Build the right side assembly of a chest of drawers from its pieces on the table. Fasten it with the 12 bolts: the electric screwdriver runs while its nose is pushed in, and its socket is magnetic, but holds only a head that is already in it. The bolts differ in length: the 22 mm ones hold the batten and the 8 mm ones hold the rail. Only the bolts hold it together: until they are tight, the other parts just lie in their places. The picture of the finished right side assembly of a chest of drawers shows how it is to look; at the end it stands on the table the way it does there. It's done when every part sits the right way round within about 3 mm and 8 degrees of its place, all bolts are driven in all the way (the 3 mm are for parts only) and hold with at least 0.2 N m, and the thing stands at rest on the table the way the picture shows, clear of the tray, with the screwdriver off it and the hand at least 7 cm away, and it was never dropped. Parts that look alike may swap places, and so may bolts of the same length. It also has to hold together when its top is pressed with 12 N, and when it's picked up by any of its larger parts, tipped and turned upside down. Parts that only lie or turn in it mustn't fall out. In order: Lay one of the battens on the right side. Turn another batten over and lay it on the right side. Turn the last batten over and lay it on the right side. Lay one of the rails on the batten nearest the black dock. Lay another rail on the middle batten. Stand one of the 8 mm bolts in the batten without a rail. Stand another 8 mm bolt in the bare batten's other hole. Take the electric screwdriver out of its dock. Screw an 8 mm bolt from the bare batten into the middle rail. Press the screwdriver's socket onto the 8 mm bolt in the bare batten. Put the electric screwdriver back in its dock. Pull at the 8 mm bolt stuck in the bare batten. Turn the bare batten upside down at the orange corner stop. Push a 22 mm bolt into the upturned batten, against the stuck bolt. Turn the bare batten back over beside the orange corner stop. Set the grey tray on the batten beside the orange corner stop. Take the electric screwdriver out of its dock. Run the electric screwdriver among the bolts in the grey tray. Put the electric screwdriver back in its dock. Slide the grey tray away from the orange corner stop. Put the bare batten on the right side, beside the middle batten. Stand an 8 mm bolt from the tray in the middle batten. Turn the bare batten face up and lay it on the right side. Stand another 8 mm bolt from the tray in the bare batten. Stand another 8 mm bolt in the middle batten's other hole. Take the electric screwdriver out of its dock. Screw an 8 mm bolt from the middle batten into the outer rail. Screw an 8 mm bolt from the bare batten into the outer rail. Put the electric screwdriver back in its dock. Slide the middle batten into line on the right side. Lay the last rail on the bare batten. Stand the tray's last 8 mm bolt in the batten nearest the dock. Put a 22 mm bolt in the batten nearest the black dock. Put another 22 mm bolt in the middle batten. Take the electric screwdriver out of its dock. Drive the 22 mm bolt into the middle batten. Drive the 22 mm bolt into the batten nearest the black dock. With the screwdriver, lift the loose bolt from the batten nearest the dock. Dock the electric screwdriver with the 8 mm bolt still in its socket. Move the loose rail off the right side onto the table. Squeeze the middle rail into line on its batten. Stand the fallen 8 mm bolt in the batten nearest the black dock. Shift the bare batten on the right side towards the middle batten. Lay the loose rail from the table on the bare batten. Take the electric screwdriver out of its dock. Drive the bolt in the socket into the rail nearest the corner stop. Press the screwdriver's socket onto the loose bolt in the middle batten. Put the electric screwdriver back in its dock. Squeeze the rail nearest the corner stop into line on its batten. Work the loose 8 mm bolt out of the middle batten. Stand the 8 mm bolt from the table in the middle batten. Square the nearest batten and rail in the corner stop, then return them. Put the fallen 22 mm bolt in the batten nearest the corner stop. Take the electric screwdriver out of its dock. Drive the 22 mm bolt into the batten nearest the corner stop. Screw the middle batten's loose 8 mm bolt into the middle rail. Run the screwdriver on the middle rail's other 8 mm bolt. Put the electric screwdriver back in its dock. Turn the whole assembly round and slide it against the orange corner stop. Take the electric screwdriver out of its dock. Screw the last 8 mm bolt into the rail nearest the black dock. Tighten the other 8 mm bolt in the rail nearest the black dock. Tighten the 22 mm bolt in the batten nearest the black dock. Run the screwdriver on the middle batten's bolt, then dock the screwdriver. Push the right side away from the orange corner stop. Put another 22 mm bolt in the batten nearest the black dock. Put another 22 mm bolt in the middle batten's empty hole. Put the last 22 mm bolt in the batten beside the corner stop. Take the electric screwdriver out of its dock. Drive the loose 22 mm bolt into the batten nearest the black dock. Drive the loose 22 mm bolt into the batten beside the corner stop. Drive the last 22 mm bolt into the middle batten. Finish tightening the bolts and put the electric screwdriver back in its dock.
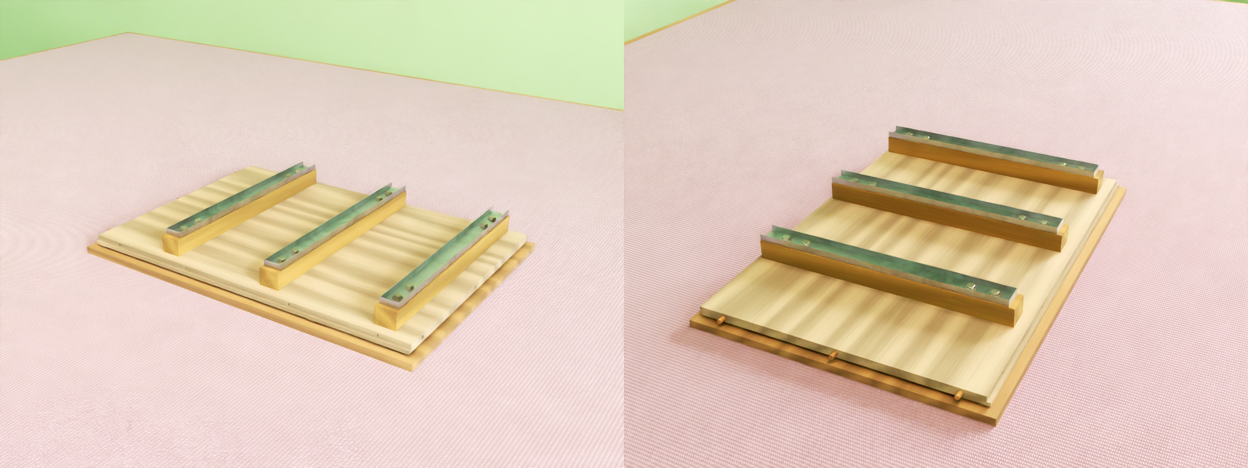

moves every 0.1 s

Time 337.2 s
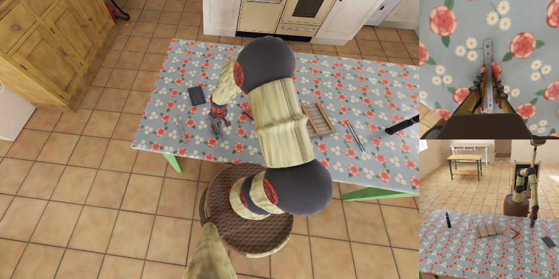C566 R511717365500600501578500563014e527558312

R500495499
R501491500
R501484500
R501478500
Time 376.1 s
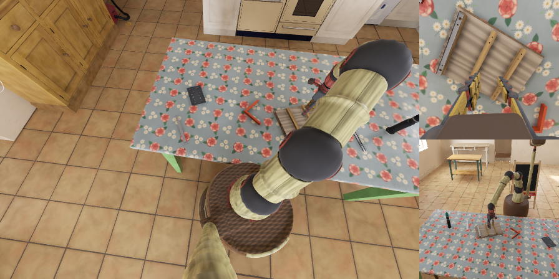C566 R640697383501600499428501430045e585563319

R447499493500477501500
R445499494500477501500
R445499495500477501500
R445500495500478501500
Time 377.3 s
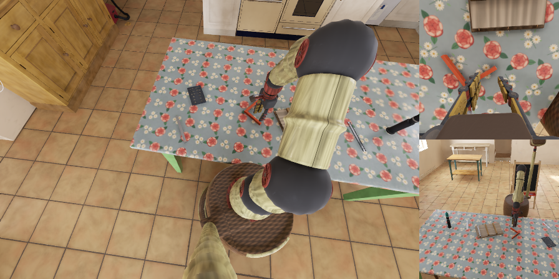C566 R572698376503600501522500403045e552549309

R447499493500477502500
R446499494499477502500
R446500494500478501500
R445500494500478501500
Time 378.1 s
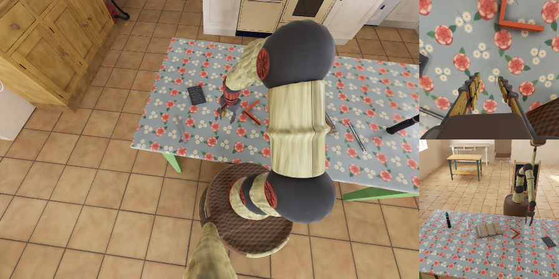C566 R523699370502600502582499442045e534547305

R445497495499478501500e479505500
R445497495499478501500
R445498495500477502500
R445498495500477502500
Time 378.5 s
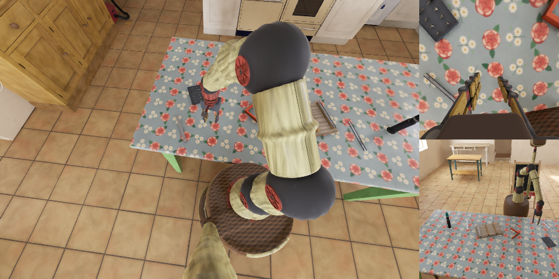C566 R500697368502600502596499473045e525548304

R446500494499477502500
R446499496499477502500
R447499496500478502500
R448498496500478501500
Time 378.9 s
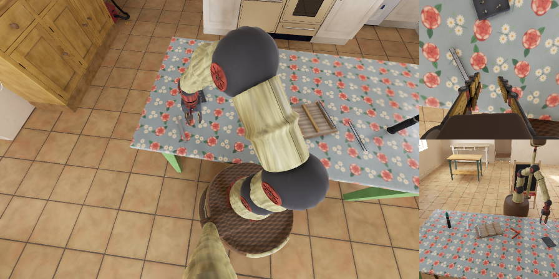C566 R477697366501600501600499506045e514550306

R453501495500480501500
R459505495500483502500
R471508496499487502500
R481507498499492501500
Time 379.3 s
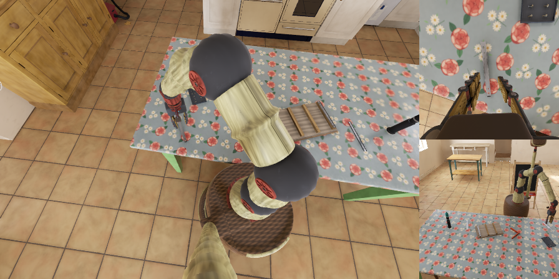C566 R460700363500600501595499532045e506554307

R490506500500496501500
R497505500
R501503500
hold
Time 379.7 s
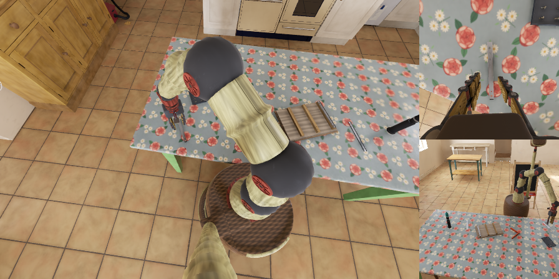C566 R457703363500600501594500535045e503556309

hold
hold
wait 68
R501499500500500500488
R501501500
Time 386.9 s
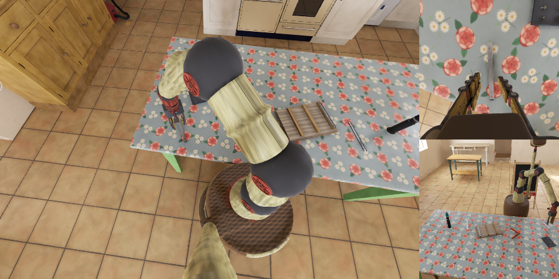C566 R457703364500600501594500535045e503556309

R502505501
R504509501
R504512502
R503513501500500500490
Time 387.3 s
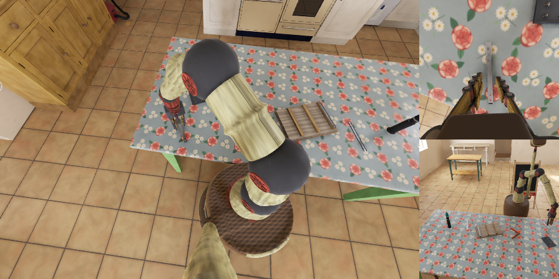C566 R457708365500600501594500535032e502558311

R502513500
R501512499
R501509499
R501506499
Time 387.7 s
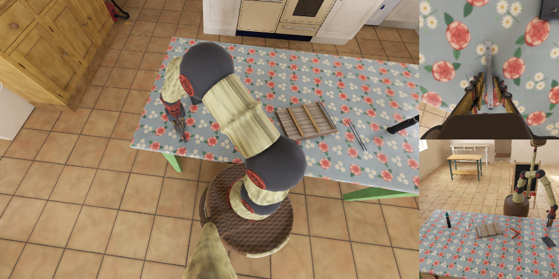C566 R458713365500600501594500535026e500562313

R501504499
R501502499
R501500500
R501499500
hold
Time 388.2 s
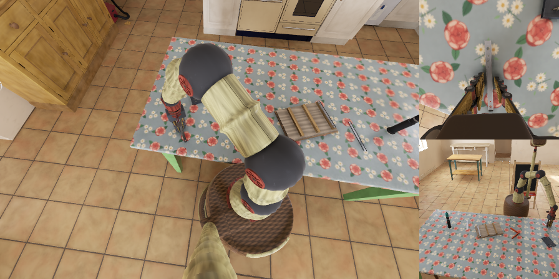C566 R458714365500600501594500535026e500563314

hold
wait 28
R501498499500500501473
hold
hold
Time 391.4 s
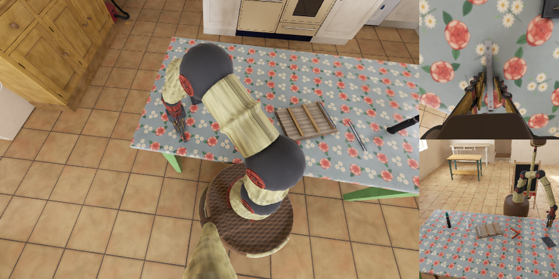C566 R458714364499600501594500535026e500562314

hold
hold
hold
hold
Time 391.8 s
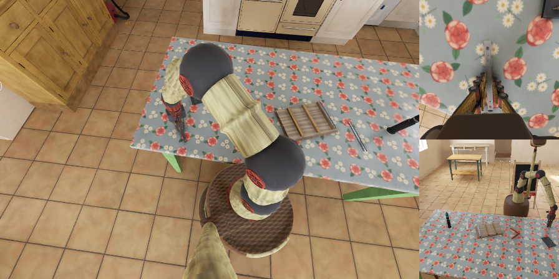C566 R458714364499600501594500535014e500562314

hold
hold
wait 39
R501497500
R501494499
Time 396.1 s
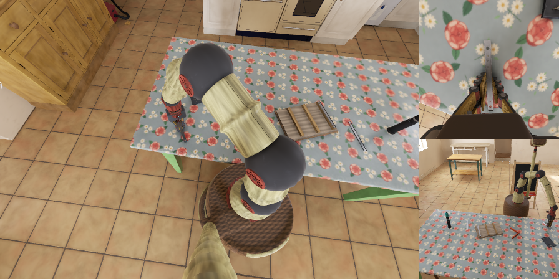C566 R458714364499600501594500535014e500562314

R501488499
R501481499
R502475499
R503472499
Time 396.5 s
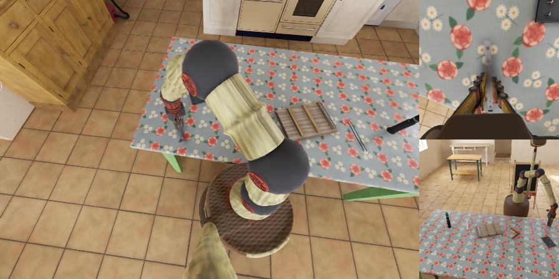C566 R458709364499600501594501535014e502558311

R508472500
R517475502
R528482503
R538490503500501499500
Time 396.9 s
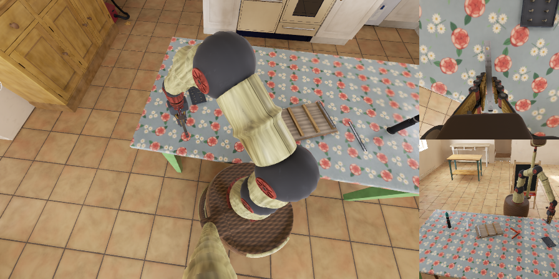C566 R464698365499600501594501535014e509552307

R547496502
R552497503500501499500
R555496504
R556496504500501499500
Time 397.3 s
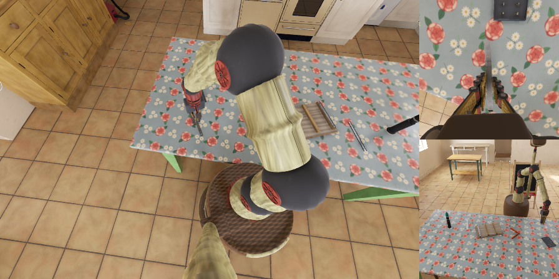C566 R482697367499600501594501534014e519549305

R555497504
R555498505500501499500
R555499505
R555499506501501499500
